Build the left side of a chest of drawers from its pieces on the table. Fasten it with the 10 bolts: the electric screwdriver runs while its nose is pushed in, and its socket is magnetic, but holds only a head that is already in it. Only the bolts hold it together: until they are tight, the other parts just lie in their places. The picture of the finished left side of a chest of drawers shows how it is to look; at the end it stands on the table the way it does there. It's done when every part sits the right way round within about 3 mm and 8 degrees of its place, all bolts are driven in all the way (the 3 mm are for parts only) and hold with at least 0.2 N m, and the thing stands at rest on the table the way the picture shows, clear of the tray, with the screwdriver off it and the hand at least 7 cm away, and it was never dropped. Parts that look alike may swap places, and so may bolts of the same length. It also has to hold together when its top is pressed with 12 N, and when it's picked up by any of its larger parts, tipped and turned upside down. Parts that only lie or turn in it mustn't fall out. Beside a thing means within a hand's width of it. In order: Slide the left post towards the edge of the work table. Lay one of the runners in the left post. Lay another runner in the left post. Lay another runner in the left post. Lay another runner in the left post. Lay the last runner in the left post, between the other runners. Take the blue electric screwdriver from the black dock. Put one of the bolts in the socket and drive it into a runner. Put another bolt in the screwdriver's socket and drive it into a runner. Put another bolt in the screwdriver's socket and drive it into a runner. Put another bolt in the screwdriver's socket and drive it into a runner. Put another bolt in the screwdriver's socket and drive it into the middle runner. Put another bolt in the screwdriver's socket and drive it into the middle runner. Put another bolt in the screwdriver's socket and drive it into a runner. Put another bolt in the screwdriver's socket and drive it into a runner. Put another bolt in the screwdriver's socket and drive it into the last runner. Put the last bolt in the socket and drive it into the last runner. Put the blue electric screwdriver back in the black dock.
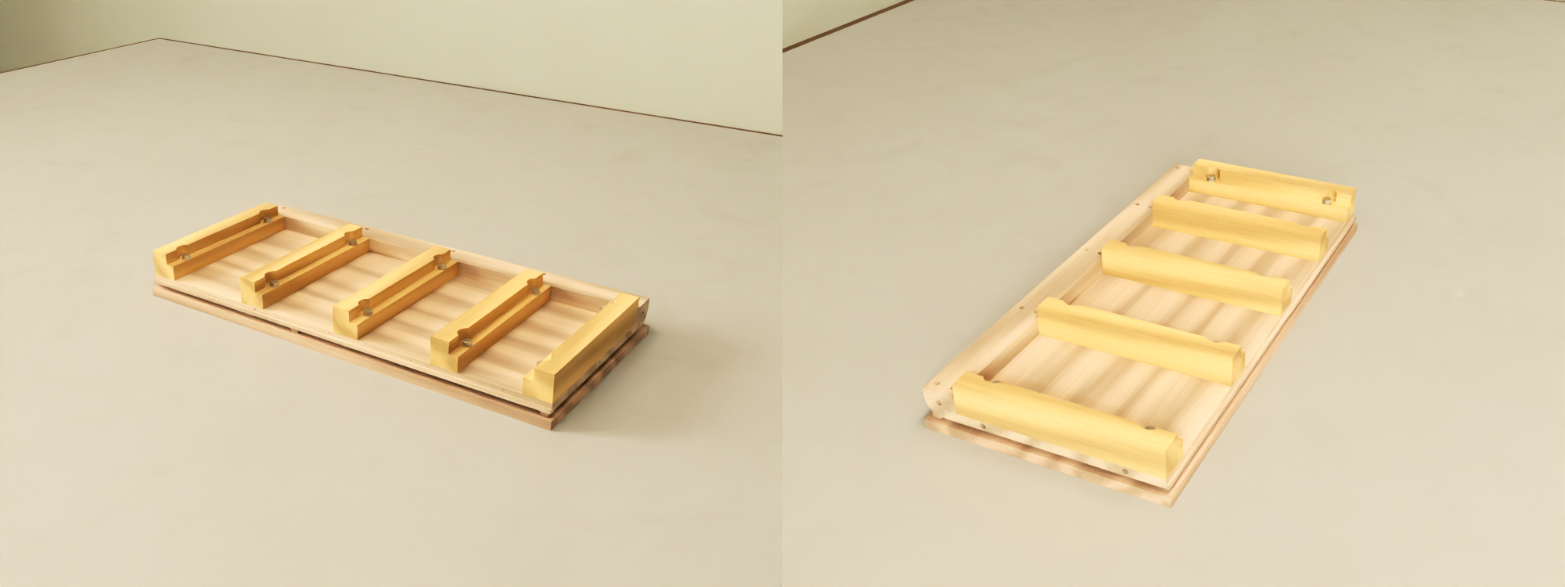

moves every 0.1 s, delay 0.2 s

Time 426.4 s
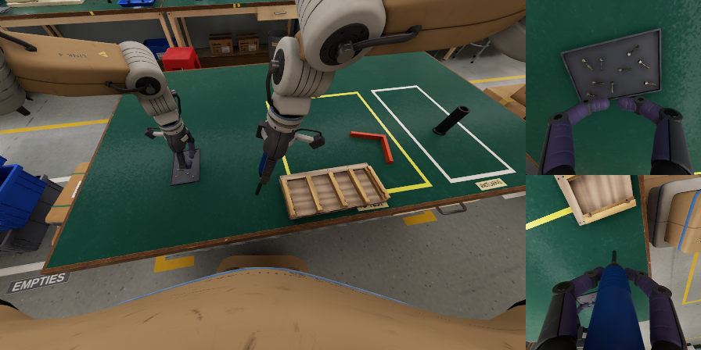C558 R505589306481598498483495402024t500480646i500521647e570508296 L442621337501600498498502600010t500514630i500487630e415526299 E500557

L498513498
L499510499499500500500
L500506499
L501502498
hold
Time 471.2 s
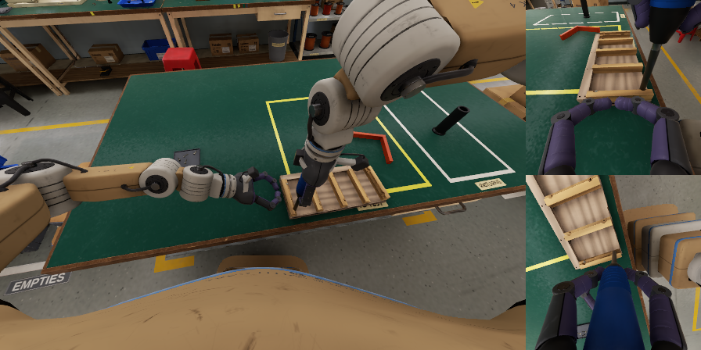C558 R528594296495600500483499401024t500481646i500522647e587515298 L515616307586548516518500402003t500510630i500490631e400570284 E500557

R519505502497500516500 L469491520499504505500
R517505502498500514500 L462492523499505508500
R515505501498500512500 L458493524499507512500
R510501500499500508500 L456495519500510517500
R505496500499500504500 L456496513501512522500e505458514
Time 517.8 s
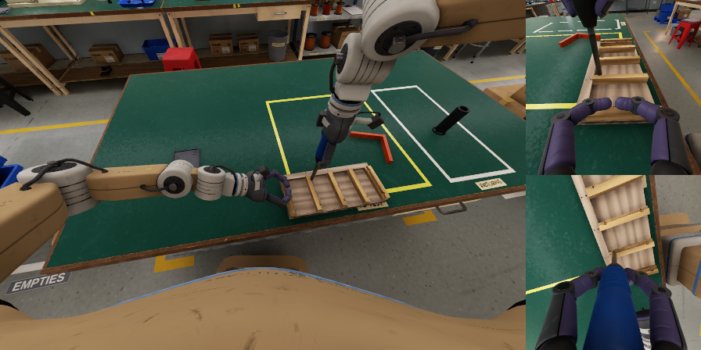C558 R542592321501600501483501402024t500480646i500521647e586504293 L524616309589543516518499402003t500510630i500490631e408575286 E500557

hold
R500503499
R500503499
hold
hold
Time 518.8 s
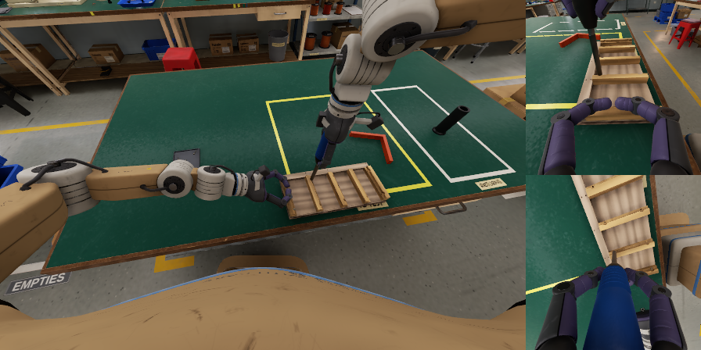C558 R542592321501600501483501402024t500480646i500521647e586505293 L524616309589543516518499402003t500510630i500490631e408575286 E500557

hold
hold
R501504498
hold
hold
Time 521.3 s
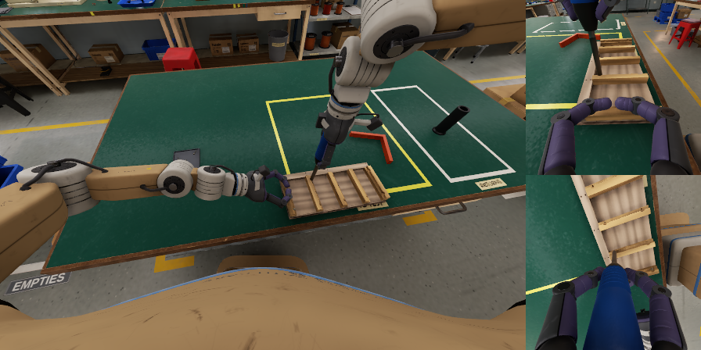C558 R542593321501600501483501402024t500481646i500521647e586505294 L524616309589543516518499402003t500510630i500490631e408575286 E500557

hold
R500503499
hold
hold
hold
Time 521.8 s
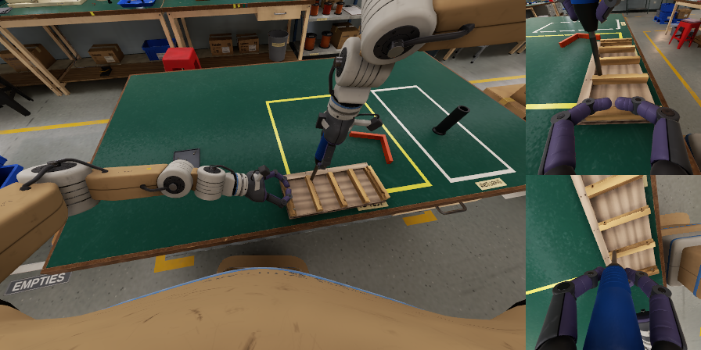C558 R542593321501600501483501402024t500481646i500521647e586505294 L524616309589543516518499402003t500510630i500490631e408575286 E500557

R501503498
hold
hold
R500503499
hold
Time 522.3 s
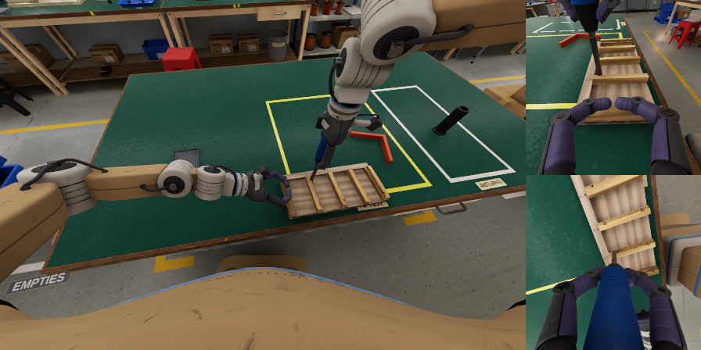C558 R542593321501600501483501402024t500480646i500521647e586505294 L524616309589543516518499402003t500510630i500490631e408575286 E500557

hold
hold
R501503498
hold
R501503499
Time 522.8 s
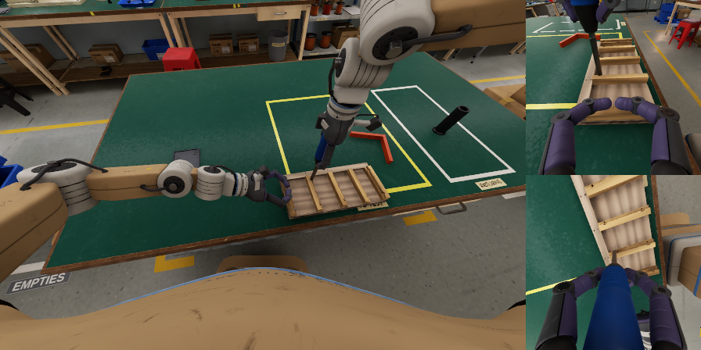C558 R542594321501600501483501402024t500481646i500521647e586505294 L524616309589543516518499402003t500510630i500490631e408575286 E500557

hold
R500503499500500500500
hold
Re509542514
hold
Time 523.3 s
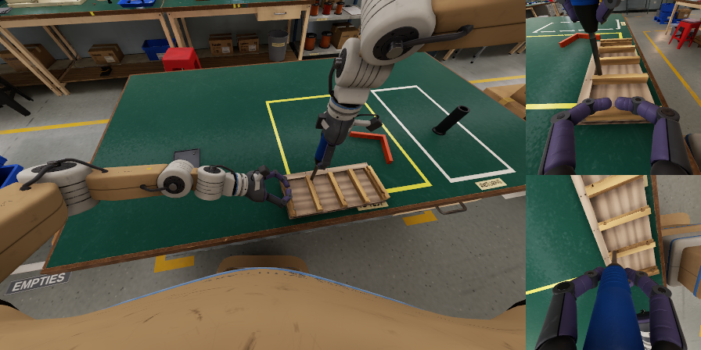C558 R542594321501600501483501401024t500480646i500521647e586505294 L524616309589543516518499402003t500510630i500490631e408575286 E500557

hold
Rt500527486i500461478
hold
hold
hold
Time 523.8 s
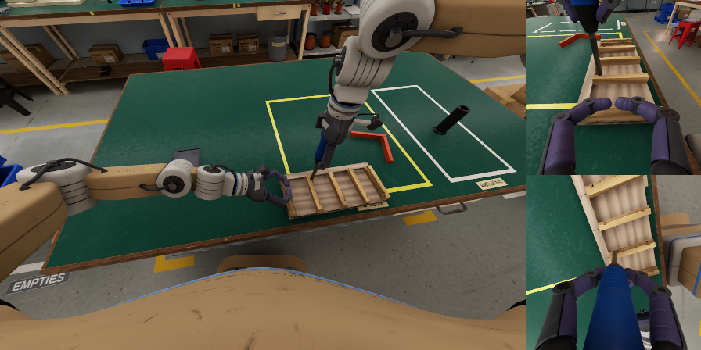C558 R542593321501600501483501401024t500480646i500521647e588515297 L524616309589543516518499402003t500510630i500490631e408575286 E500557

hold
Ri500460478
hold
hold
hold
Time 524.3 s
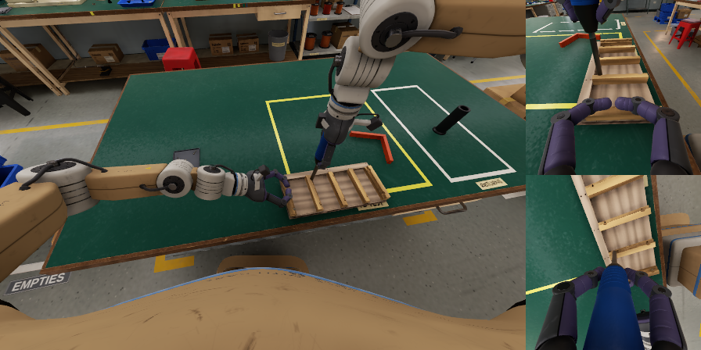C558 R542593321501600501483501401024t500481646i500521647e588515297 L524616309589543516518499402003t500510630i500490631e408575286 E500557

hold
hold
hold
hold
hold
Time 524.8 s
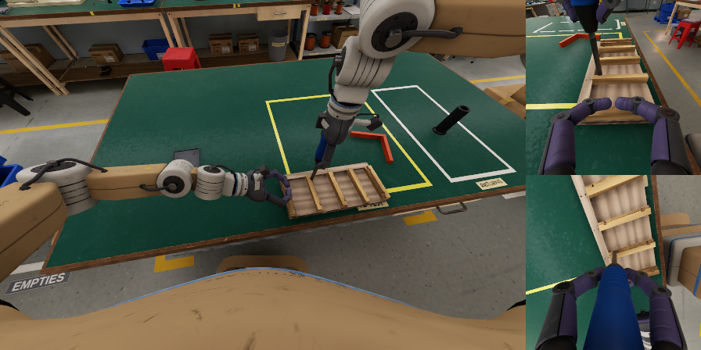C558 R542593321501600501483501401024t500481646i500521647e588515297 L524616309589543516518499402003t500510630i500490631e408575286 E500557

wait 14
R501503499500500501500 L500498499
R504503499500500504500 L498497499500500501500
R508503500499500507500e521503496 L495495500
R513503501498500511500e531502491 L488492502500501502500
R517504502498500515500e539504487 L480490506500502503500
R519504501498500516500 L470491511499502505500
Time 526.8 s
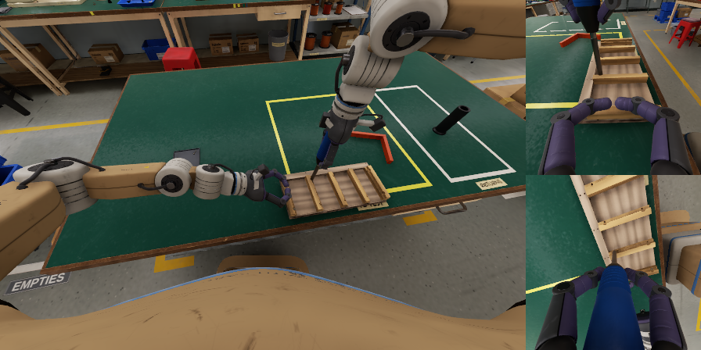C558 R544594321494600499483498401024t500481646i500521647e597515295 L522615310589544516518499402003t500510630i500490631e405573286 E500557

R519505501497500516500e539513484 L462491516499503507500
R516505501497500514500 L457494517499505508500
R513504501498500511500 L453494517499506511500
R508500500499500507500 L451495515499508515500
R504495499 L450495512500511520500e495458510
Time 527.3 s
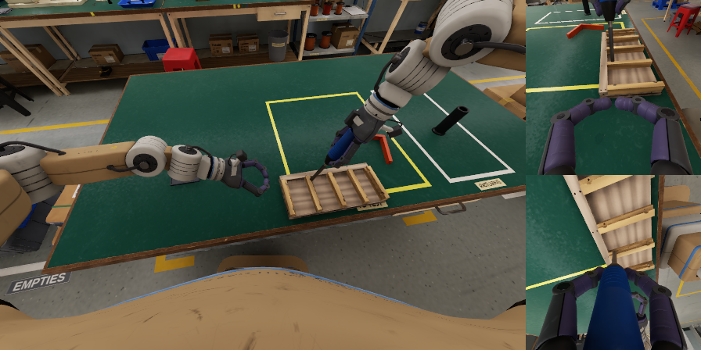C558 R553595322467594494485489402024t500481646i500521647e615521287 L503612317584554511512500401004t500510630i500490631e394559286 E500557

R501492499500500501500 L451496507501513526500
R500488499500500500500 L451497504502515531500
R497485498501500497500 L452496501504518533500
R495485497501500496500 L451497501506520534500
R496486498500500497500 L450498502508522533500e531461513
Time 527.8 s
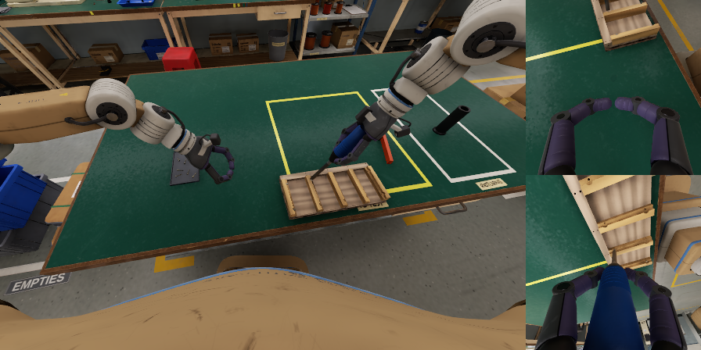C558 R554592322462592494485488402024t500480646i500521647e616519285 L476611321554584497489503401004t500510630i500490631e396537291 E500557

R498488499 L453500505509525529500t500501500i500499500
R495486498500500499500 L456503513510529524500
R490485496 L461507520508531517500t500502500i500498500
R482486493501500498500 L466510528506533510500
R475488490501500497500 L468512534505534505500t500502500i500498500
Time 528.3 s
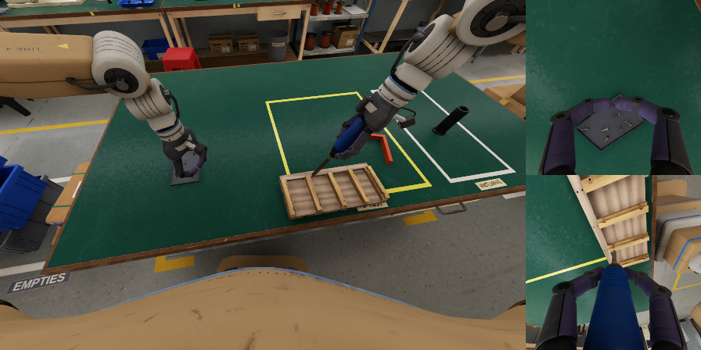C558 R551585322466594494485489402024t500480646i500521647e613515286 L450613325505600500444503417005t500511630i500489631e406524295 E500557

R470491488500500497500 L473512532503530502500e509503504
R466492487500500497500 L478510527503526502500
R465493487501500497500e472490509 L485506519503519501500
R465493487501500497500e469485507 L490504511502512501500
R465493487500500497500e467484505 L495502505
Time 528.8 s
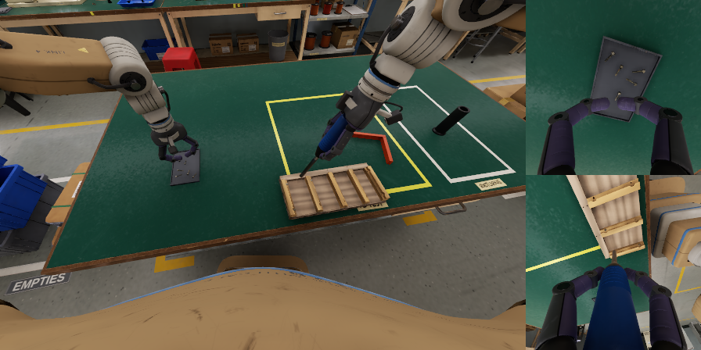C558 R537581317471596495484491402024t500480646i500521647e601510291 L435619341500600505409502458009t500513630i500487631e409525296 E500557

R467493489500500497500
R467495489501500497500 L501499499
R466495489501500497500
R467495488501500497500
R470496489501500498500
